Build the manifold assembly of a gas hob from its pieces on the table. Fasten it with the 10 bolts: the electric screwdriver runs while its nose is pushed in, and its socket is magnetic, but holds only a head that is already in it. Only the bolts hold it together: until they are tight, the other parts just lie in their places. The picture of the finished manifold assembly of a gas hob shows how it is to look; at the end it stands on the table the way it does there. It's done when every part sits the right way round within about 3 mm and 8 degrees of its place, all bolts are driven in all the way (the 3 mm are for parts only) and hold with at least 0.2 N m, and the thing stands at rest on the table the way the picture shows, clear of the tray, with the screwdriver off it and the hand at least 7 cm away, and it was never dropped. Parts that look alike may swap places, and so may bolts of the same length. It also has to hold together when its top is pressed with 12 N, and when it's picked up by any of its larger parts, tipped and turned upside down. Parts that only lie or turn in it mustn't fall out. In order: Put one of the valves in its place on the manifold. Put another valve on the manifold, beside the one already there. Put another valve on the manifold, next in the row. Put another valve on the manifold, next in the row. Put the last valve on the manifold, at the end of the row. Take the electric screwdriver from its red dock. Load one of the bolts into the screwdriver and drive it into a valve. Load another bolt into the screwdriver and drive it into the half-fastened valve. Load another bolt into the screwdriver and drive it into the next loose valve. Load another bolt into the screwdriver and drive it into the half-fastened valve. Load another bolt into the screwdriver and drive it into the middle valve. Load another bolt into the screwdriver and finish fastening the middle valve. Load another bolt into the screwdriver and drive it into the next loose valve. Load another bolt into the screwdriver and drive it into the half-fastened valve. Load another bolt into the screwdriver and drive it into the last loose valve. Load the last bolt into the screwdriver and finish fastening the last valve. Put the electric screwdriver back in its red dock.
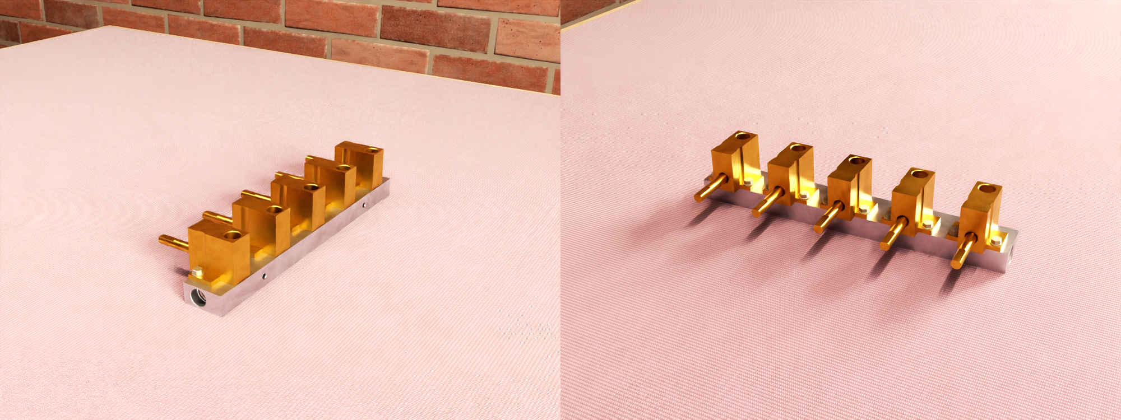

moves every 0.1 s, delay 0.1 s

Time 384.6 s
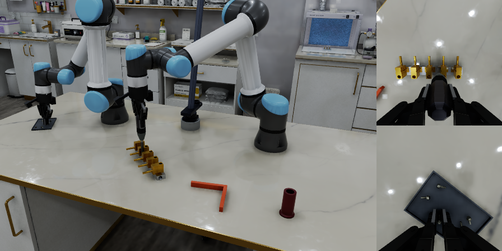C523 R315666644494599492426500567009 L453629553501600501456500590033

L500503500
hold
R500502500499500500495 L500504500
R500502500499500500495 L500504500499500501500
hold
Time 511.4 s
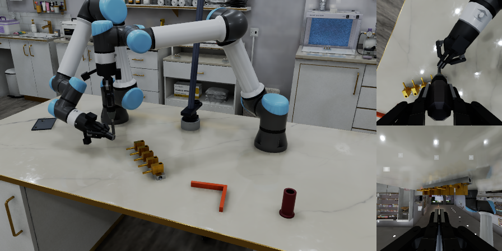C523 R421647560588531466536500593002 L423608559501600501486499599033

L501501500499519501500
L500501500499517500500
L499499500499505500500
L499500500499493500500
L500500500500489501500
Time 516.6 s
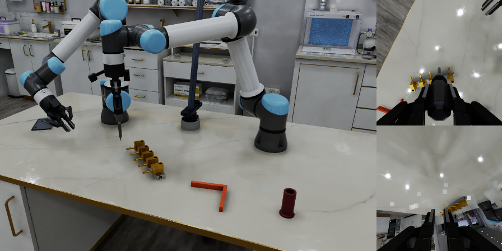C523 R367645581563570466566476571017 L435607547500600501476499597033

R463500526513511508500 L520502484500496500500
R462500527513511508500 L520503485500496500500
R463503528513512507500 L519504486500496499500
R464505529512512507500 L519502486500496500500
R466506530512512507500 L521502487500495500500
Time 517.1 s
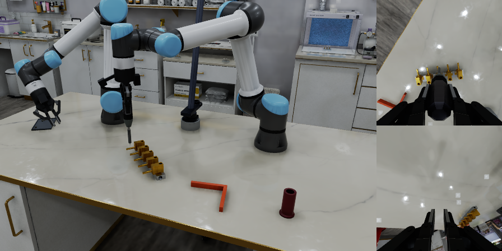C523 R347646596546584471582471549017 L445609539500600501469499595033

R467505530512512507504 L522502487500495499500
R469505531512513507500 L521503488500496499500
R470505533511513507496 L521503487499496500500
R472504534511513507500 L521504488499496500500
R474503535511514507500 L521505489500496499500
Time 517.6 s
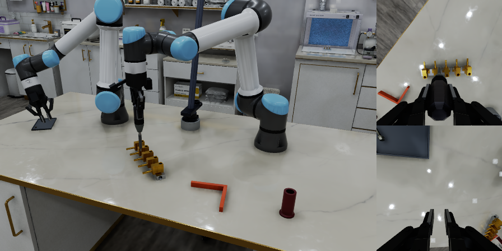C523 R330648613530593480594474522018 L457611532500600500461500592033

R475501536511514507500 L518507492500496499500
R476500537511514506500 L516508494500497500500
R477499537511514506500 L511510496
R478497537511514506500 L507511497500499500500
R480496536511514507504 L504512499
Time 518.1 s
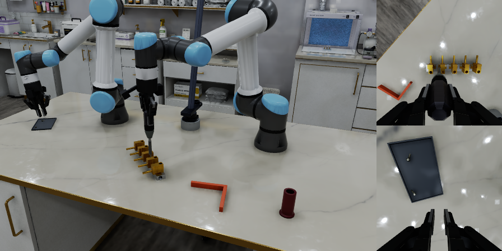C523 R317648633516598492598483492018 L465616528500600500456499590033

R483497536511514507500 L501510500
R485499536510514506496 L500509501
R487502533509512505500 L500507501
R489510528507510504500 L500506501
R492518521505507503500 L500506500
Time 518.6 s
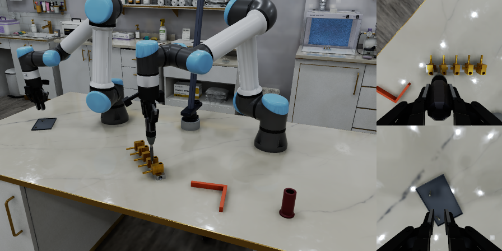C523 R308648652506600506594496467019 L466622528500600500456500590033

R495523513503504502500 L500505500
R498524507502502502500 L500503500
R501520504 L500502500
R501514502 L500501500
R501508501 L500501500
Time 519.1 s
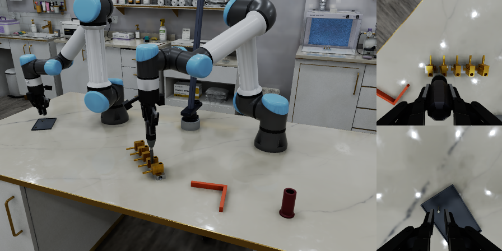C523 R307659657504599509592500462019 L466625528500600500456500590033

hold
R500500500
hold
hold
hold
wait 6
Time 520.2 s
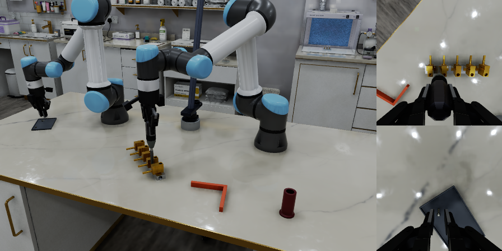C523 R307660657504599509592500462019 L466625528500600500456500590033

hold
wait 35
R500500500500500500503
R500501500500500500503 L499499501
R500502500500500500494 L499500501
R499503500 L499501501
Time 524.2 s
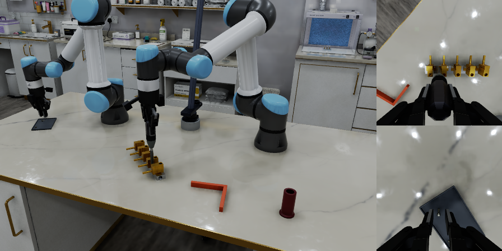C523 R307661657504599509592500462022 L466625528500600500456500590033

R499504501 L499501501
R499505501500500500497 L499502501
R500505500500500500495 L499502500
R500504500 L499502499
R500502500
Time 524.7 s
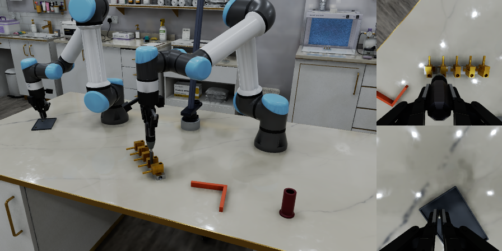C523 R307663657504599509592500462008 L465626529500600500456500590033

R500501500 L500500500
hold
hold
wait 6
R500501500 L500500500
R500502500 L500501500
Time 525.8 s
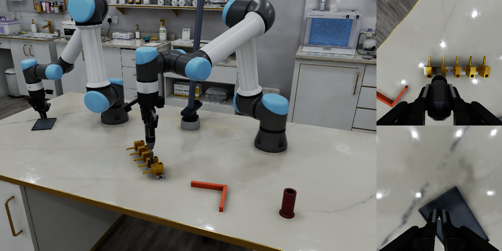C523 R307663657504599509592500462008 L465627528500600500456500590033

R500504501 L500503500
R500505501 L499504500
R500504501 L499504500
R501503500 L499503500
R501503500 L500503500
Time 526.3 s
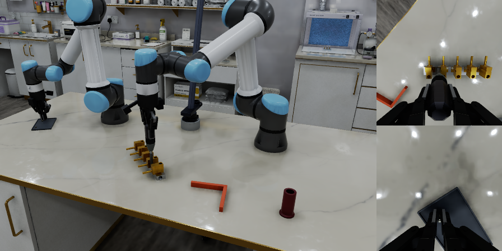C523 R307666658504599509592500462008 L465628528501600501456500590033

R501503500
L500503500
R500501500
hold
R500501500500500500495 L500503501
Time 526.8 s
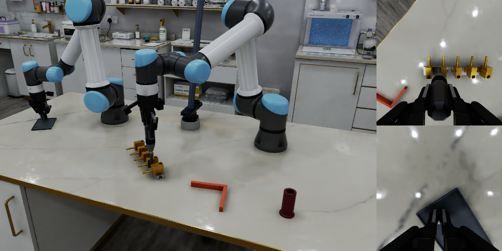C523 R307666658504599509592500462008 L465629528501600501456500590033

hold
R500501499500500500494 L500503500
L500503500
hold
hold
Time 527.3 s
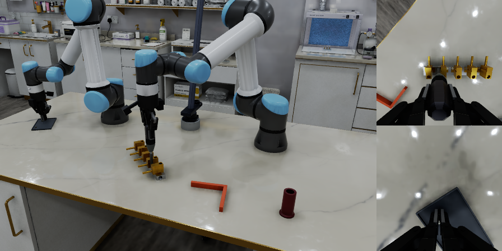C523 R307666658504599509592500462002 L465629529501600500456500590033

L500503500
L500504500
hold
hold
hold
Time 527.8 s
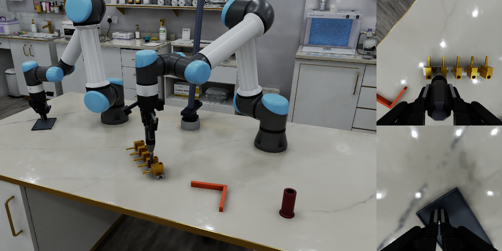C523 R307666658504599509592500462002 L465629528500600500456500590033

L500504500
L500504501
hold
hold
L500503500
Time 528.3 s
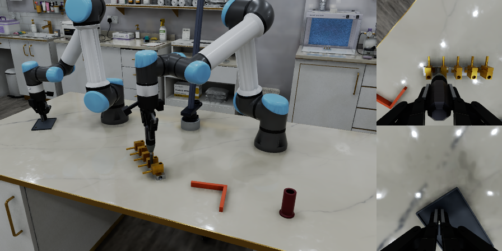C523 R307666658504599509592500462002 L465630529501600500456500590033

L500504500
hold
hold
hold
hold
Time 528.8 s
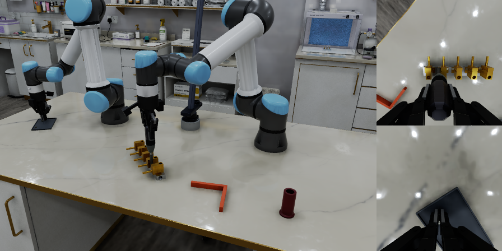C523 R307666658504599509592500462002 L465630529501600500456500590033

hold
hold
hold
hold
hold
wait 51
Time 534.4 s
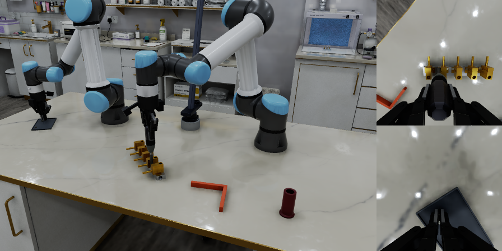C523 R307666658504599509592500462002 L465630529500600500456500590033

R500498500 L500502500
R500494500 L499502500
R500485500 L499501500
R499476500 L500500500
R499469498500499500500 L500499500
R500466494499498499500 L500498500
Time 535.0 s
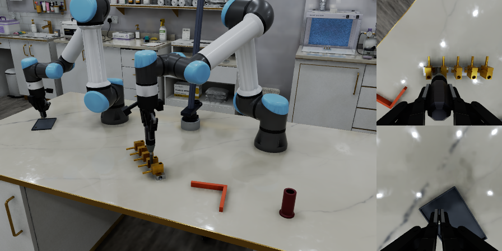C523 R307658657503599509592500462002 L465629528501600500456500590033

R504472487497495497500 L500496500
R507479479495493496500 L500494500
R510489469493490496500 L500491500
R512498462491487495500 L500490499
R516503458489485494500 L500487499
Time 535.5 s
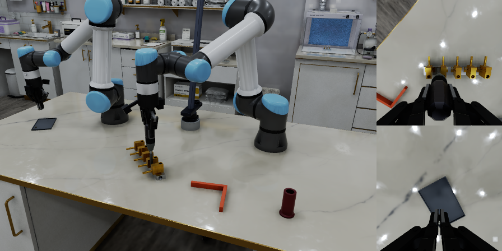C523 R310647646507600502597493475002 L465627528500600500456500590033

R519503457489485494500 L500484500
R521502456489485495500 L500480500
R522503457489486495500 L500478500
R523502459488486494500 L495476501500499500500
R526500460488485493500 L489477503500497500500
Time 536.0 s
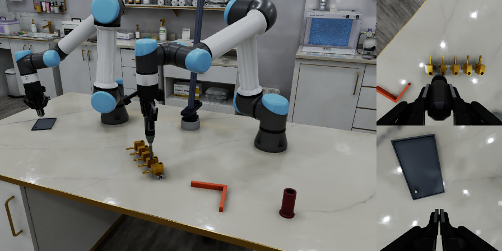C523 R321649623519597487598482505002 L465617528500600500456500590033

R528498460488485494500 L483481506500496500500
R529498461488486494500 L479485508500495500500
R530497462488487493500 L477488510500495500500
R532495463488487493500 L477489512500494500500
R534494465487487493500 L477490514501494500500
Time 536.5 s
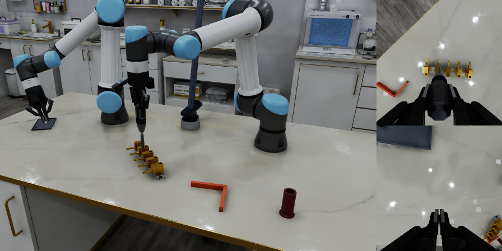C523 R337647601535590475590475535002 L454609533500600500448500585033

R537495466487487493500 L477490514501494501500
R538497468487487493500 L477491514500494501500
R539498469487487492500 L476491515500494500500
R541499471487487492500 L476492517500494500500
R542501472487488492500 L477493517500494500500
